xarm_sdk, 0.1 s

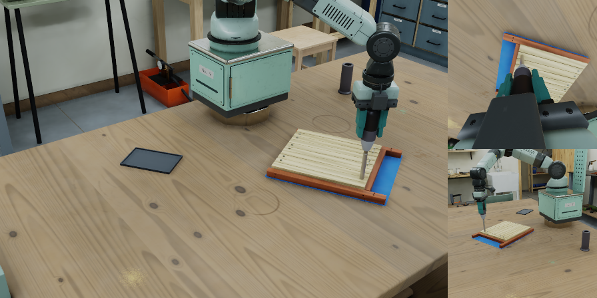R 532 -14 170, -1 1 -100, -56 -83 0, 36. Camera 1258 -960 778, -71 50 -50, 58 82 0
arm.set_servo_cartesian([532.4, -14.5, 170.2, -179.9, 0.7, -33.9])
arm.set_gripper_position(328)

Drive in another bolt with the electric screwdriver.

arm.set_servo_cartesian([532.4, -14.4, 167.2, -180.0, 0.7, -34.0])
arm.set_gripper_position(237)
